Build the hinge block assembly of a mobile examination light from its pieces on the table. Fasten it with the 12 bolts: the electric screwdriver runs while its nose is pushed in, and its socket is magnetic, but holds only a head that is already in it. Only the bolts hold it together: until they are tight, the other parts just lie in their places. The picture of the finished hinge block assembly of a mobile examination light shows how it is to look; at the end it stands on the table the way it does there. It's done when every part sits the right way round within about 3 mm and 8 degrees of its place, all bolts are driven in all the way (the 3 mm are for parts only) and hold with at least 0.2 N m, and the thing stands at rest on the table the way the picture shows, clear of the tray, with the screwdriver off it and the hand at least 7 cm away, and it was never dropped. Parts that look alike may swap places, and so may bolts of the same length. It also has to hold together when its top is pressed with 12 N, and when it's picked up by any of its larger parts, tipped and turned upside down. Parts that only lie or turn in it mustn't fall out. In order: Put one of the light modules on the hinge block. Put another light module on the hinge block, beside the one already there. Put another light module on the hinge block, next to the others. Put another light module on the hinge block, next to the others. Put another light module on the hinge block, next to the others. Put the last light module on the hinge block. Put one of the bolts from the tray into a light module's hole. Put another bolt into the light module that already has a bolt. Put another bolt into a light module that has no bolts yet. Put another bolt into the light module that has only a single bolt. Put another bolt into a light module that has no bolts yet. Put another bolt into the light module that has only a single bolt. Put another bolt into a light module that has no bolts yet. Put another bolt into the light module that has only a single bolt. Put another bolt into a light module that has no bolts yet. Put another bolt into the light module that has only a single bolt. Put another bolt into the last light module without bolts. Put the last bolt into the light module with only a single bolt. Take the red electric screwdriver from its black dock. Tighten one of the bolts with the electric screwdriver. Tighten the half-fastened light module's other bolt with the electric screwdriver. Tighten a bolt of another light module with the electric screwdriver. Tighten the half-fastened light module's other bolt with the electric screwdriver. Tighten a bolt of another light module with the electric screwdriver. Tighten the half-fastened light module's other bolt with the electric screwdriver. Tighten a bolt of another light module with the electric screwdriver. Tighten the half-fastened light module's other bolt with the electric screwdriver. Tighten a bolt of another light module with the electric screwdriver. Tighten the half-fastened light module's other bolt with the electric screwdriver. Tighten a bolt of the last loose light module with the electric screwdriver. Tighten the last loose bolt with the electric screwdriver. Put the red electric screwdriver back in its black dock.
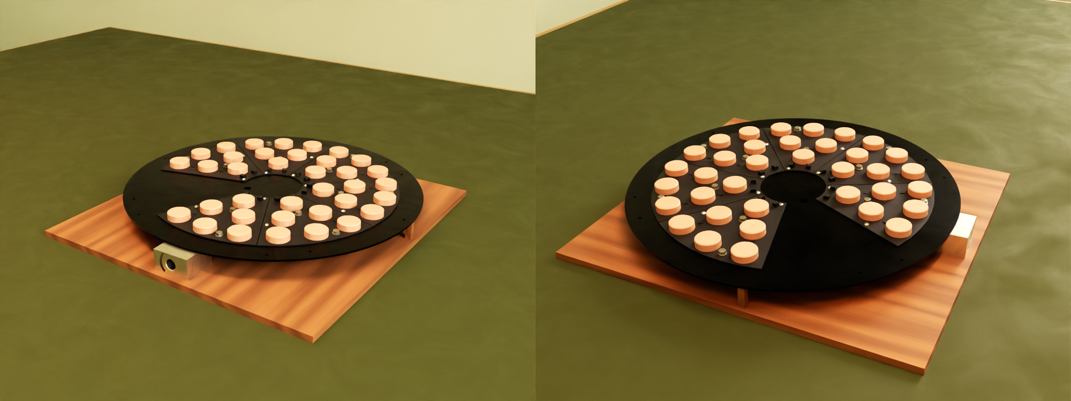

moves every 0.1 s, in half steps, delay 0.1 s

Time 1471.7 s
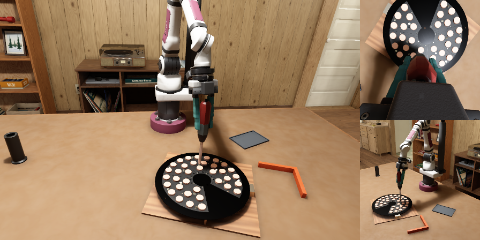C528 R522587403508597475406499466032

R564494513500504500500
R566500512501504498500
R556502510499502497500
R538502507499502497500
R520500504
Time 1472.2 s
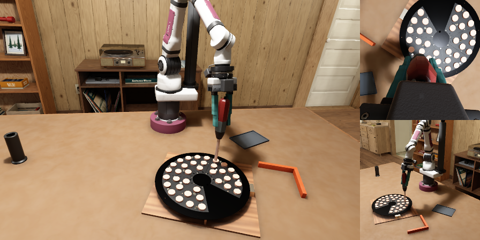C528 R537586406507596475405498469032

R506498500
hold
hold
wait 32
R501498503
R506502507
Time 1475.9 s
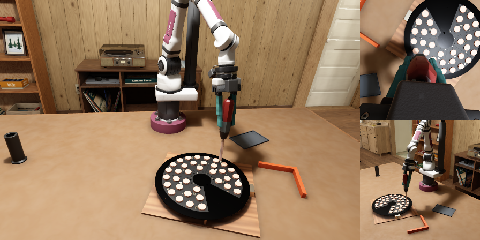C528 R540586406507596474405499470032

R507506509
R506506507
R502506505
R501506503
R499504502
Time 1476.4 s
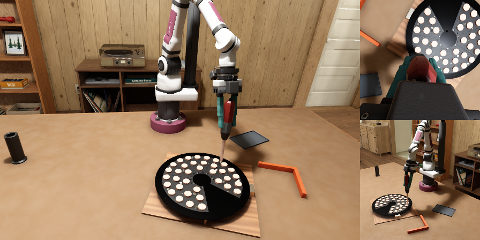C528 R541588408507596474405499470032

R500504500
R500504500
R501508503
R501510503
R500508500
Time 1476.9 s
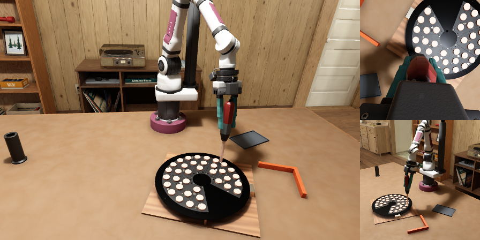C528 R541589408507596474405499470032

R500508500
hold
hold
hold
R500506500
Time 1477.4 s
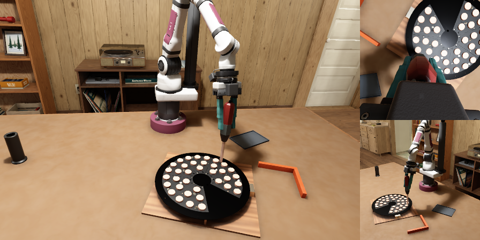C528 R541589408507596474405499470032

hold
hold
hold
hold
R500506500
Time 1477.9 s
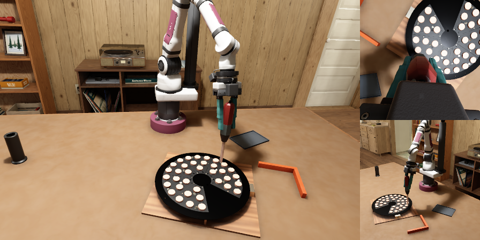C528 R541590408507596474405499470032

hold
hold
hold
R499506502
hold
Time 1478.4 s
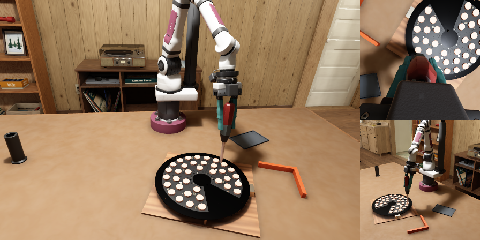C528 R541590408507596474405499470032

R502506501502500501500
hold
hold
hold
R499506502
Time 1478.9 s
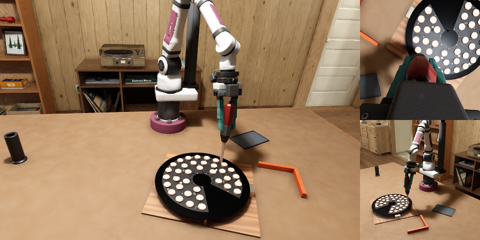C528 R541590408507596474405499469032

hold
hold
hold
hold
R499506502
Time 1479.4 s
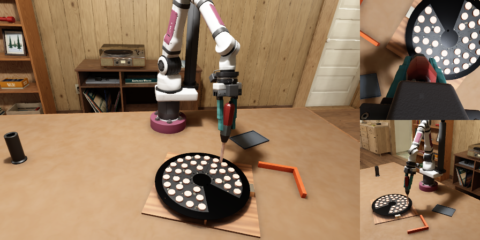C528 R541590408507596474405499469032

hold
hold
hold
hold
hold
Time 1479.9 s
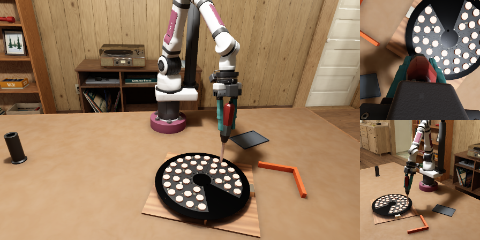C528 R541590408507596474405499469032

hold
hold
hold
hold
R499504502
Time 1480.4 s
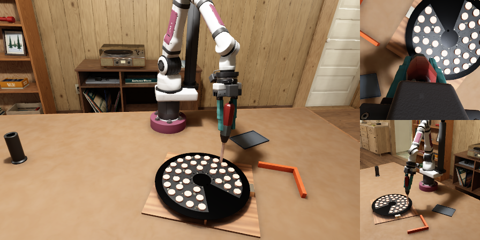C528 R541590408507596474405499469032

R499498502502496501500
R499496502502492501500
R499498502
hold
hold
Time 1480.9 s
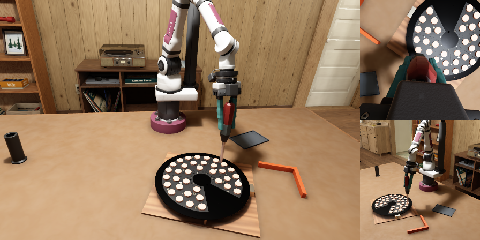C528 R541590408508596475406499466032

hold
hold
hold
hold
hold
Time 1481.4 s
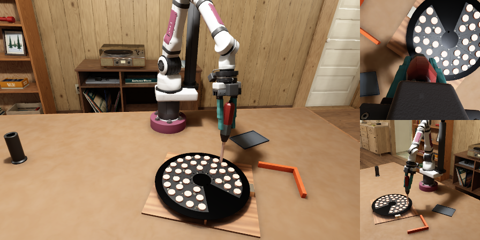C528 R541590408508596474406499466032

R500498500
R500494500
R500492500
R500490500
hold
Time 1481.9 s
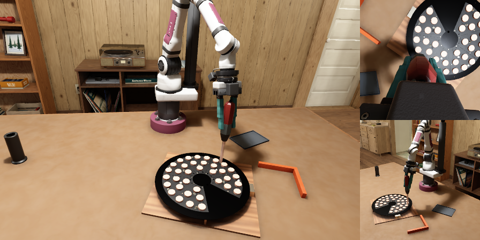C528 R541589408508597475406499466032

hold
hold
hold
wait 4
R500496500
R499488502
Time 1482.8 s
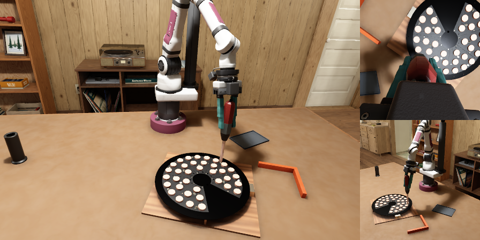C528 R541589408508597475406499466032

R499482497
R494484482500502500500
R490488466498504499500
R487494458498504499500
R486498455500504500500
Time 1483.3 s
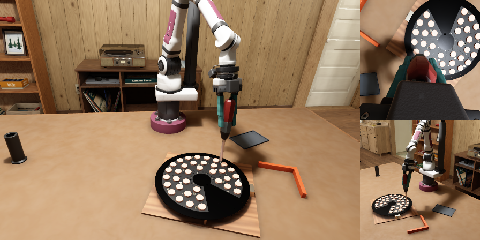C528 R540586404508597475406499467032

R488498465
R491498475498502499500
hold
hold
R500498500
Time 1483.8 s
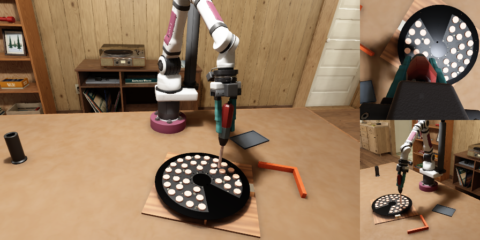C528 R537586396508597475405500469032

hold
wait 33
R497500503
R491506507
R489508506
R491508505
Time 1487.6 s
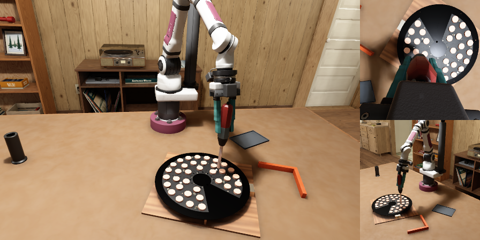C528 R537586397508596475405500469032

R497506503
R499504502
R501502503
R500502504
R500502504
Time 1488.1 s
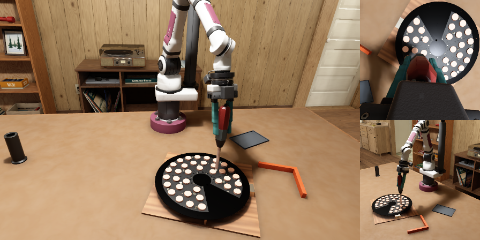C528 R536588397508596474405499469032

R500502504
hold
R501500498
R500500496
R498498495
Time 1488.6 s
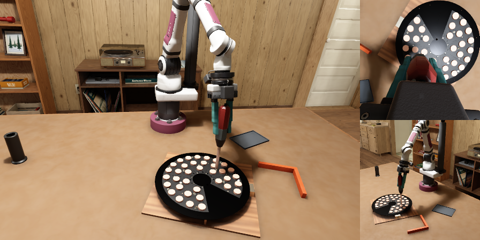C528 R536588398507596475405499469032

R498498495
R500498496
R501500498
R500502500
R500504500
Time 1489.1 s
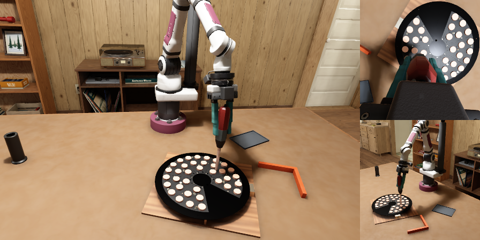C528 R535588397508597475405500469032

R500504500
R500506500
R500508500
R500508500
hold
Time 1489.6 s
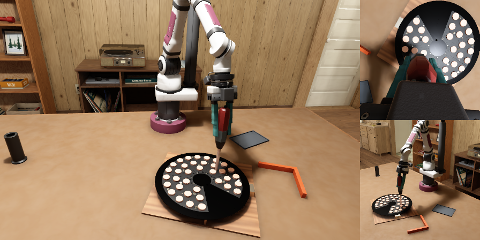C528 R535589397508597475405500469032

R500506500
hold
R500506500
hold
hold
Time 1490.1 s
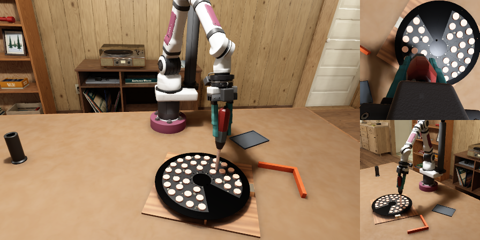C528 R535590397508596475405500469032

R500506500
hold
hold
R500506500
hold
